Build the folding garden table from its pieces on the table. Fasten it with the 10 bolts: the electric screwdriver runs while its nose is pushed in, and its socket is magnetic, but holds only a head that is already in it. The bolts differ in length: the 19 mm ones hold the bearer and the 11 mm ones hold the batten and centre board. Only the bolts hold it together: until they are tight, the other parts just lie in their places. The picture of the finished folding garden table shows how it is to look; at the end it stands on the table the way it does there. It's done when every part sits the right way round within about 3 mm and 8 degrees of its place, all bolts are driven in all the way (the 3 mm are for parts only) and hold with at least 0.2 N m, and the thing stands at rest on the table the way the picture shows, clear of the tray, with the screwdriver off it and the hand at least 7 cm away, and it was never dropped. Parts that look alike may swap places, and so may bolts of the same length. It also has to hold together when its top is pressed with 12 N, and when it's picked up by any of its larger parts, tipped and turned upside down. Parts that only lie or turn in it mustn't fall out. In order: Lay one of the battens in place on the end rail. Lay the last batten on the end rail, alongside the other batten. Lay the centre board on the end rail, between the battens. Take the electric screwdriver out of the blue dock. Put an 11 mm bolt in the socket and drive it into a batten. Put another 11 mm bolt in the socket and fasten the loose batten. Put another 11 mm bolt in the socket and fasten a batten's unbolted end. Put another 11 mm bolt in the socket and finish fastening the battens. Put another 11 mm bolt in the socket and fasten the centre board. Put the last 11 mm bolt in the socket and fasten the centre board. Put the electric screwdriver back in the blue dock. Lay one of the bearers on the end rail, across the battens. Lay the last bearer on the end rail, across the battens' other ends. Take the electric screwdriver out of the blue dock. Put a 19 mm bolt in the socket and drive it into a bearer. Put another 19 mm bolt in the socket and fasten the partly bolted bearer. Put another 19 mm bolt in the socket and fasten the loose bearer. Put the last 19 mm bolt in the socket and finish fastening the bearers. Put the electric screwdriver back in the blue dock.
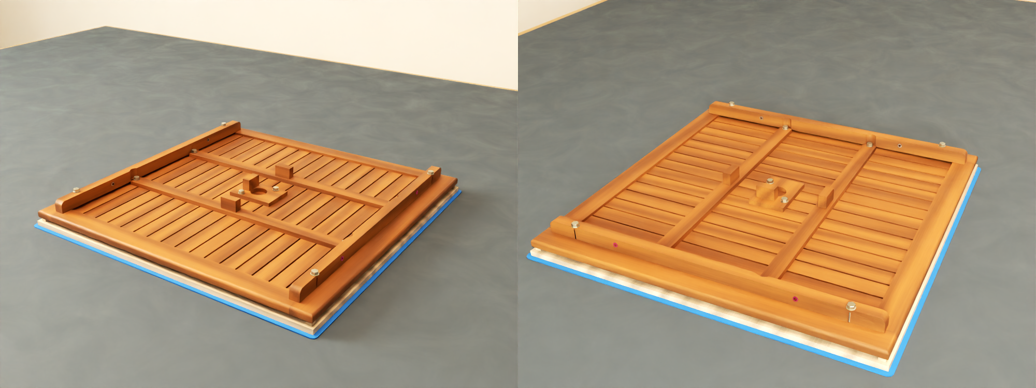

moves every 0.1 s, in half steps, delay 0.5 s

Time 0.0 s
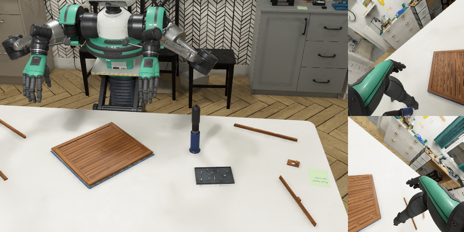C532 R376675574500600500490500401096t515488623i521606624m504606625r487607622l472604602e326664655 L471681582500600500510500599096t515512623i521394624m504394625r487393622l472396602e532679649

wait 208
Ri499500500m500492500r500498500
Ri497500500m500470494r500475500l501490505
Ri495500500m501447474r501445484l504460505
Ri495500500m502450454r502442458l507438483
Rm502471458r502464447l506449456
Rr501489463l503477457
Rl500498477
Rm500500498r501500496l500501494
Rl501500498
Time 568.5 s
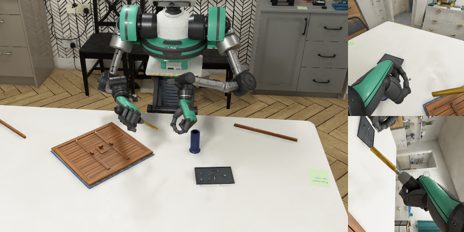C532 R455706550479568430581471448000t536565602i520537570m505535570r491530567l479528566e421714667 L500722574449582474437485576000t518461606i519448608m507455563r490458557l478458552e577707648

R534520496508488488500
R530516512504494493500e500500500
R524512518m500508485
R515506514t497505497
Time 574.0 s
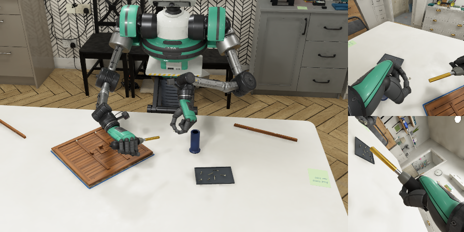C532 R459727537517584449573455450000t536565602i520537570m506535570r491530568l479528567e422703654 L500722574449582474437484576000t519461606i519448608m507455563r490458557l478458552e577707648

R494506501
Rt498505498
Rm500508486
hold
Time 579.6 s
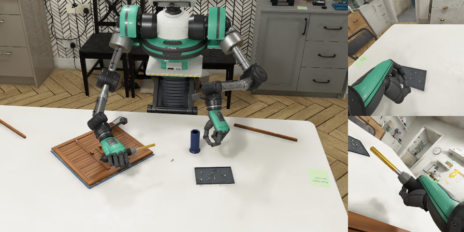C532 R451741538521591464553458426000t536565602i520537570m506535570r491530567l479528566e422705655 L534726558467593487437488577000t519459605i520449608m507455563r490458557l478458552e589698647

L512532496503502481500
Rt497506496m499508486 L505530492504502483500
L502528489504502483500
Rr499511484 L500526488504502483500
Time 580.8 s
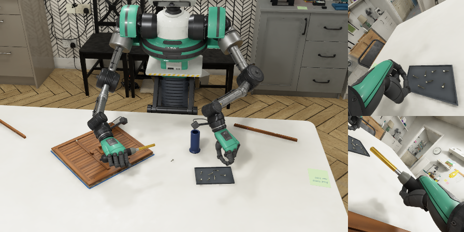C532 R451741538521591464553458426000t535565602i520537570m505535570r491530567l479528566e422705655 L548745552501600496438504579000t519459605i520449608m507455563r490458557l478458552e584697644

hold
hold
hold
hold
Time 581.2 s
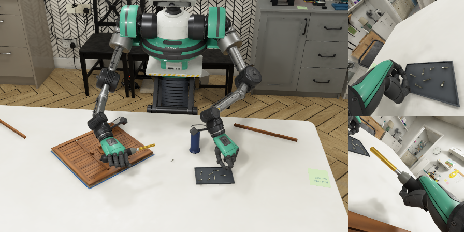C532 R451741538521591464553458426000t535565602i520537570m505535570r491530567l479528566e422705655 L548750552504600496439505579000t519459605i520449608m507455563r490458557l478458552e582698643

hold
Rm501508486l499513481
Rt499505497
L500500500
L500504500
Rm500508486 L499508502
L499514502
L499516502
L500514500
L500510500
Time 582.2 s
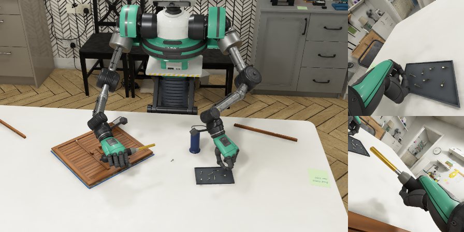C532 R451741538521591464553458426000t536565602i520537570m506535570r491530567l479528566e422705655 L548751551503600496439505579000t519459605i520449608m507455563r490458557l478458552e581698643

L500506500
hold
hold
Rm499508486l498513481
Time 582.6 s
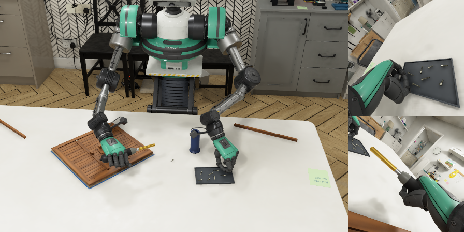C532 R451741538521591464553458426000t536565602i520537570m506535570r491530567l479528566e422705655 L548753552503600496439505579000t519459605i520449608m507455563r490458557l478458552e581699644

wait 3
Rt498504497
Rm500508486
Lt499498499i500502498m500501502r500500501l500500501
Lt499502500i499497499m499501505r500502503l501502503
Lt499505501i499492500m499501509r500500505l501502506
Ri500507486 Lt500506502i499492501r500501504l500501503
Lt500505501m500500505l500500502
Lr500500502l500500502
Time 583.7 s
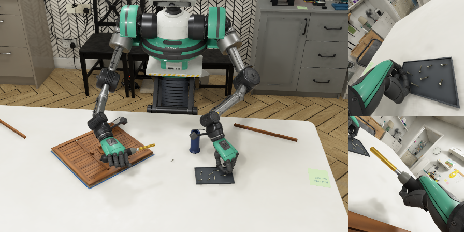C532 R451741538521591464553458426000t536565601i520537570m505535570r491530567l479528566e422705655 L548755551503600496439505579000t519459605i520449608m507455563r490458557l478458552e580700644

Rt498504498 Lm500500502r500500502
hold
Lr500500502l500500501
hold
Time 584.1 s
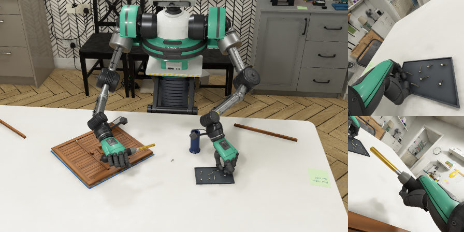C532 R451741538521591464553458426000t536565601i520537570m505535570r491530567l479528566e422705655 L548755551503600496439505579000t518464606i518442608m506456572r490459562l479460556e580700644

L502496501r500500502
L502492501t500500501r500501501l500501501
Rr499511483 L502484501
L500476500e510488495
Rm501508486 L502474501
Rl498513482 L502480501
L501488503
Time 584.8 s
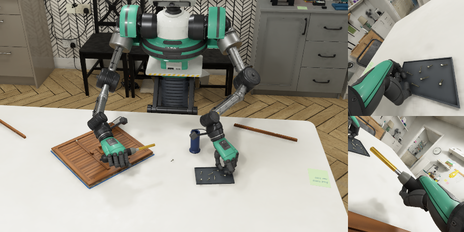C532 R451741538521591464553458426000t536565601i520537570m505535570r491530567l479528566e422705655 L548755551503600496439505579002t518466606i518440608m506457574r490459566l479460559e580700644

Rt498505498m500508486
hold
hold
hold
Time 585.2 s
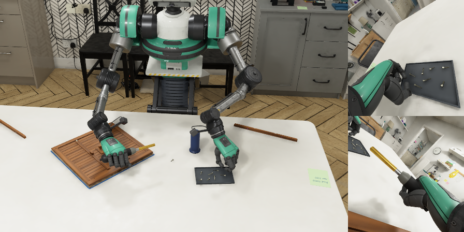C532 R451741538521591464553458426000t536565601i520537570m506535570r491530567l479528566e422705655 L548751551503600496439505579002t518466607i518440608m506457574r490460566l479461560e582698643

hold
hold
hold
hold
hold
Rl498512481
hold
Rt498506496
Rm499508486
Rl499513481
hold
hold
Rm500508486
hold
hold
hold
hold
hold
hold
hold
Rl498512481
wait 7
Rm501508486
hold
hold
Rm500508486
Ri500506486
Rt498505497l499513481
hold
L500498500
L500490500
L500482500
L500478500503500502500
L500478500506500506500
L500486500507500507500
L500494500507500504500
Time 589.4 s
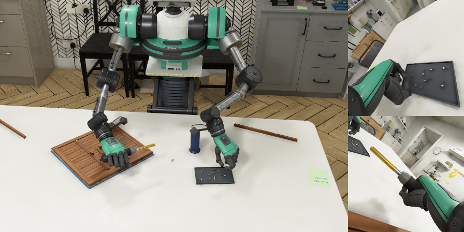C532 R451741538521591464553458426000t536565602i520537570m506535570r491530567l479528566e422705655 L549750552503600496439505579002t518466607i518440608m506457574r490460566l479461560e582698643

hold
Rm499508486
Rl498512480
hold
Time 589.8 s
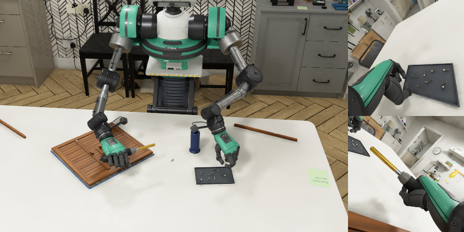C532 R451741538521591464553458426000t536565602i520537570m506535570r491530567l479528566e422705655 L548746551502600498439503579002t518466607i518440608m506457574r490460566l479461560e583696642

hold
Rt498505496m500508486
hold
hold
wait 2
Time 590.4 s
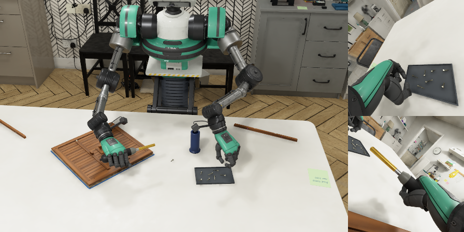C532 R451741538521591464553458426000t536565602i520537570m505535570r491530567l479528566e422705655 L548745551500600501439499579002t518466607i518440608m506457574r490460566l479461560e582696642

hold
Rt499504498l499513481
hold
hold
Rt498504498
hold
hold
Rr498510484
hold
hold
hold
Rm501508486
hold
hold
Rm500508486
Ri501506486
Rr499511484
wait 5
Ri500506486
hold
hold
hold
Rl498513481
Rm499508486
L500498500502502501500t500502500i500498500
L497496501503506502500
Rm500508486 L496496500506512502500
L492496497512522500500
L489494495516530501500
L486492496518534502500
L485492497518534502500
L485492497517534504500
